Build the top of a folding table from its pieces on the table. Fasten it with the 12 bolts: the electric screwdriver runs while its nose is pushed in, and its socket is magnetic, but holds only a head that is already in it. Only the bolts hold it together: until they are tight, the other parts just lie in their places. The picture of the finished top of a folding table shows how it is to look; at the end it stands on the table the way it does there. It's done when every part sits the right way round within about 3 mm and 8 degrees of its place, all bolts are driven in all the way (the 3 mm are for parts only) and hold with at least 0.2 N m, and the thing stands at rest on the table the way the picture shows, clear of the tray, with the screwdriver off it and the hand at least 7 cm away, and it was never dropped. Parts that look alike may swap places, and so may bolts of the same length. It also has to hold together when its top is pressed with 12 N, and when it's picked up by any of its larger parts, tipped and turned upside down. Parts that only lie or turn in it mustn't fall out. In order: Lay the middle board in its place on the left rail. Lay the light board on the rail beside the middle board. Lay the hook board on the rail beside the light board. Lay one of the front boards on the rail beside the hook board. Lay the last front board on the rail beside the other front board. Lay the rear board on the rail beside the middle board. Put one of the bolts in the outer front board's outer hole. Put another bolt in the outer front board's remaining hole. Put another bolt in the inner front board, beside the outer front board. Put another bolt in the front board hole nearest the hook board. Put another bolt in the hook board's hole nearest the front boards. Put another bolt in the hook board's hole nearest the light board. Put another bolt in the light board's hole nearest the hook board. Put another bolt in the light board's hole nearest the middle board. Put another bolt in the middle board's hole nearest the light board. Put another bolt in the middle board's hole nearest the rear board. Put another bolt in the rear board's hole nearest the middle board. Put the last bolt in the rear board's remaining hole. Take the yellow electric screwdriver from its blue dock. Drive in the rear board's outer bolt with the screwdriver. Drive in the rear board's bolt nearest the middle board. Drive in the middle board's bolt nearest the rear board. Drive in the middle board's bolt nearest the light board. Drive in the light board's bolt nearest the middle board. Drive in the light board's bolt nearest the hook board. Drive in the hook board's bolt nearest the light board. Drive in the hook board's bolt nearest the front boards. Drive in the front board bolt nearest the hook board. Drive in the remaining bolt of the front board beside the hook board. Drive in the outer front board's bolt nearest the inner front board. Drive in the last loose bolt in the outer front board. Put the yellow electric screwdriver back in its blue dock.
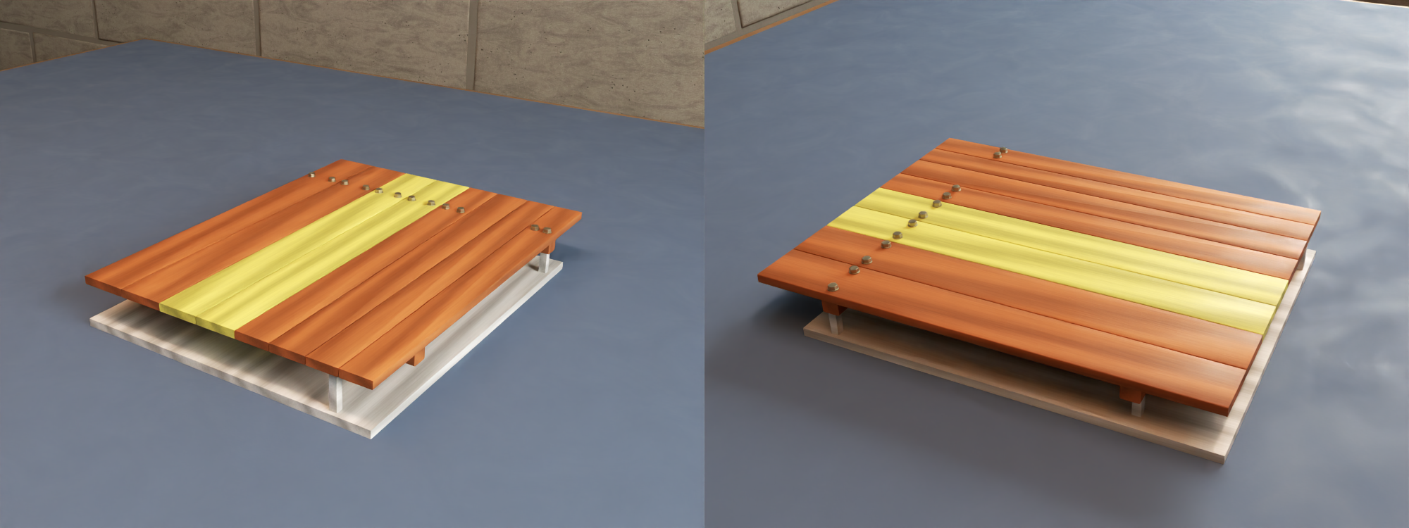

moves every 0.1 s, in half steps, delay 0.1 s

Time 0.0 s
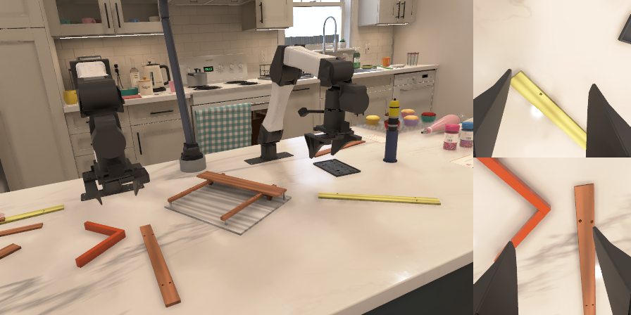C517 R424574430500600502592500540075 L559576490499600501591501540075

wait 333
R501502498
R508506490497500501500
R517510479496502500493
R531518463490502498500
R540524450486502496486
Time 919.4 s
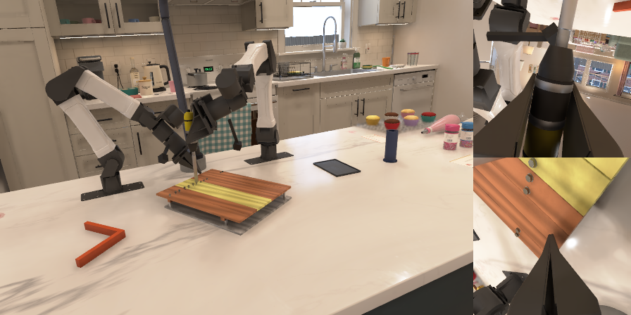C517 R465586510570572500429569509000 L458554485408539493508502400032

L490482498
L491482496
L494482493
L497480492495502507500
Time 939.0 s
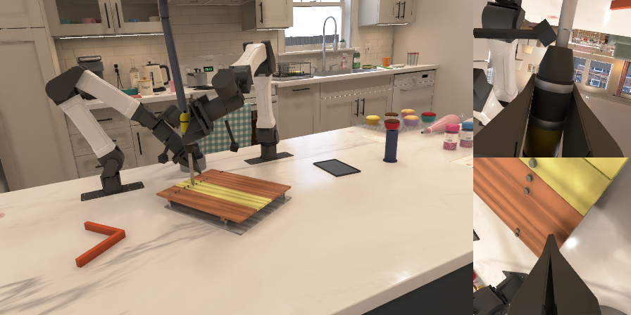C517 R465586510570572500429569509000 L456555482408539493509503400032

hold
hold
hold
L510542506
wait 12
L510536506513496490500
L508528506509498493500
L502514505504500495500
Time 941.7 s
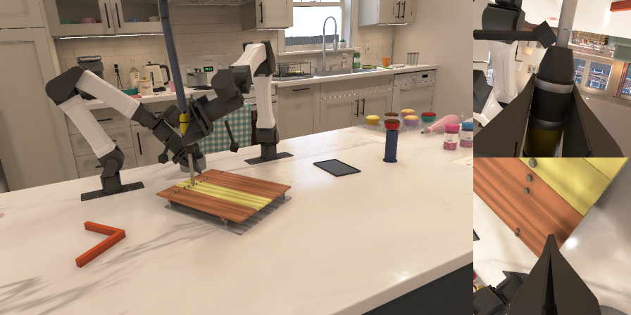C517 R465586510570572500429569509000 L455555482408539493509503400032

L499478493
L501476498
L502474501
L500474504
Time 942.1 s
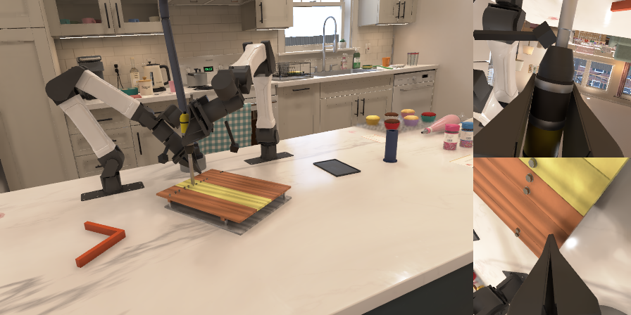C517 R465586510570572500429569509000 L456555482408538493508502400032

L495474507
L492476503
L494480500
L494480498
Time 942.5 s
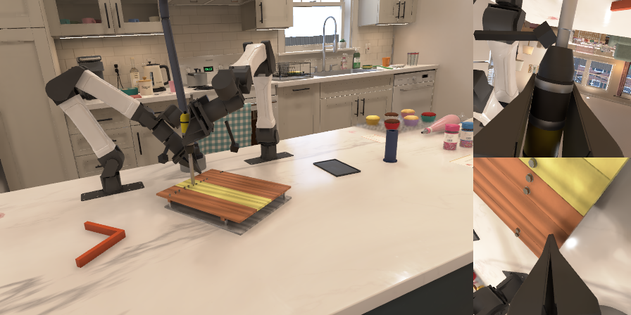C517 R465586510570572500429569509000 L455555482408538493508502400032

L495482496
L496484498497502503500
L499490502499500502500
L505504504503498499500
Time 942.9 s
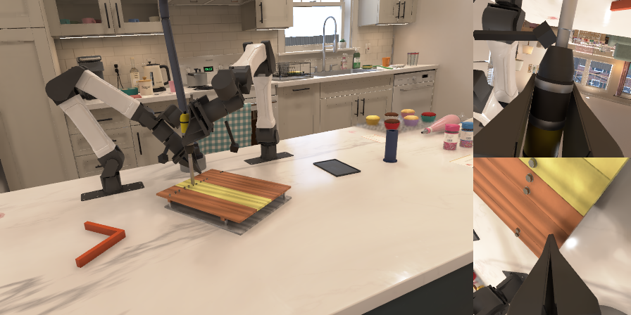C517 R465586510570572500429569509000 L456555482408538493509502400032

L508518506507498494500
L510528508509496493500
L511534509513496490500
L513534510
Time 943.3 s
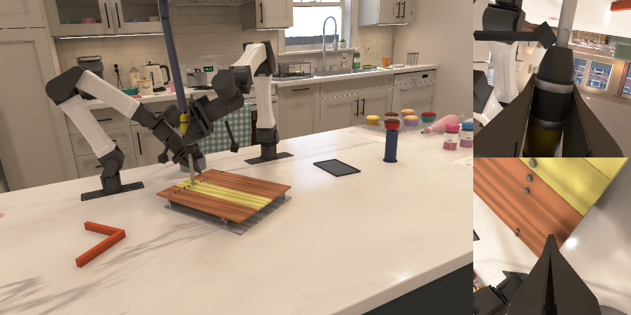C517 R465586510570572500429569509000 L456555482408539493509502400032

hold
L514534508515494491500
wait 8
L513536510
L515546511516494487500
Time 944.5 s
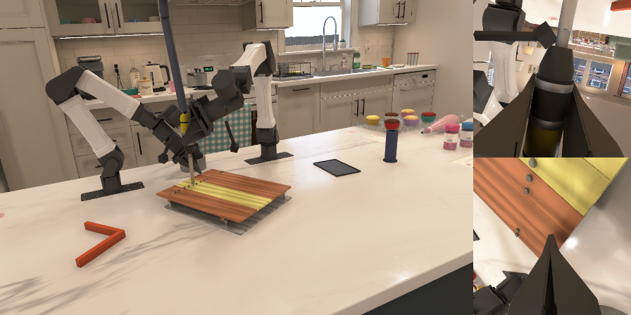C517 R465586510570572500429569509000 L456555482408539493508502400032

L518558514520494484500
L524570516523492481500
L528582520529490477500
L531590524532488474500
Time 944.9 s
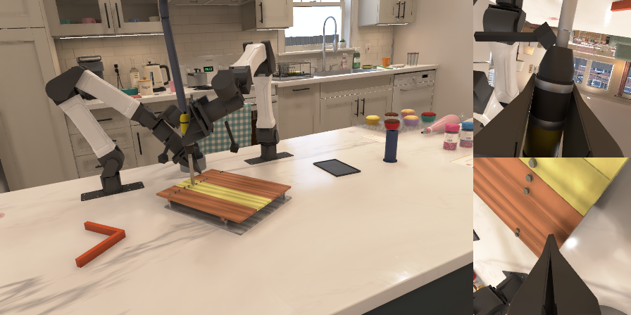C517 R465586510570572500429569509000 L456556482408539493508502400032

L532596528535488473500
L533598529
L534600527535488473500
hold
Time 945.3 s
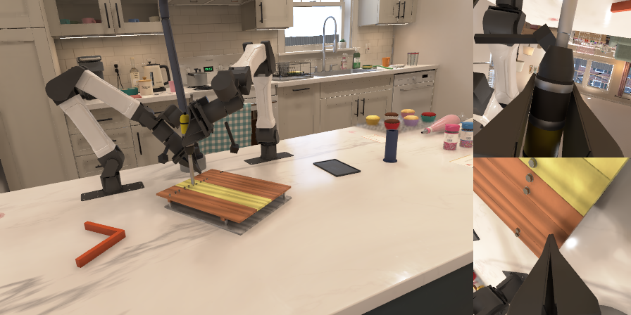C517 R465586510570572500429569509000 L456556482408540493508502400032

hold
L534598527
L532600528
L532600528
